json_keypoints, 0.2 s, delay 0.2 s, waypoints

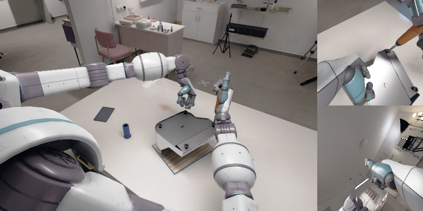R 776 -192 405, 27 92 28, 86 -36 36, 0, tips 84 117 98, 32 55 89, 7 56 86. L 732 -87 227, -74 -11 -66, -64 40 65, 3, tips 24 -41 134, 27 -76 135, 8 -54 93. Base. Camera 16 -441 884, 63 46 -63, 58 -81 -1
{"right": {"points": [744.1, -303.1, 371.1, 767.5, -188.9, 401.3, 784.7, -196.0, 408.5], "thumb": [84.4, 117.0, 98.2], "index": [32.3, 54.6, 89.5], "middle": [7.3, 55.5, 86.4]}, "left": {"points": [820.6, -74.3, 307.2, 724.4, -82.4, 235.0, 739.3, -91.5, 219.9], "thumb": [24.0, -41.4, 133.6], "index": [26.8, -75.6, 135.4], "middle": [8.3, -54.2, 92.8]}, "base": [0.0, 0.0, 0.000]}

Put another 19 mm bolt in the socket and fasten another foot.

{"right": {"points": [744.5, -303.4, 370.5, 767.1, -189.3, 401.4, 784.4, -196.4, 408.6], "thumb": [82.8, 118.2, 98.5], "index": [32.5, 55.2, 85.1], "middle": [6.8, 57.8, 82.4]}, "left": {"points": [818.8, -75.5, 308.1, 723.2, -82.9, 234.9, 738.7, -92.3, 219.5], "thumb": [24.0, -41.3, 133.6], "middle": [8.3, -54.2, 92.9]}, "base": [0.0, 0.4, 0.000]}
